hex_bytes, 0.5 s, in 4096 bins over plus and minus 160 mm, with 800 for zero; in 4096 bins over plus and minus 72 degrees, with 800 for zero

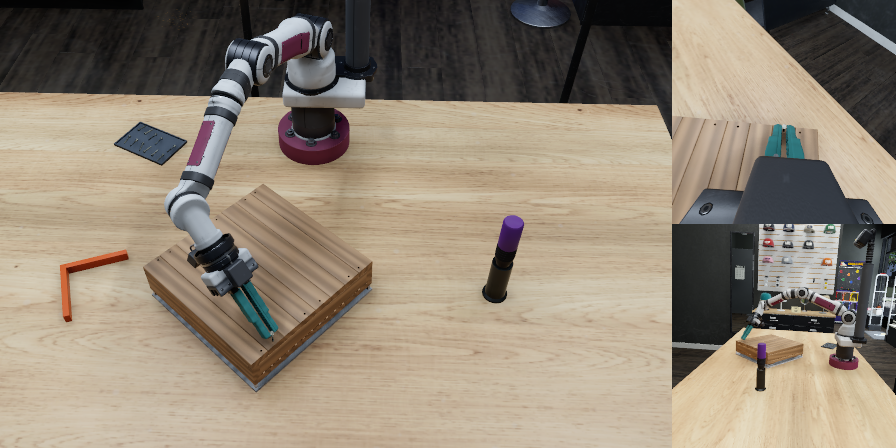R -126 960 633, 48 77 -42, -68 2 -73, 6. Camera 1080, -1 74 67, 100 1 0

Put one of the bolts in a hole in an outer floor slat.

7E380481B800800800FEB
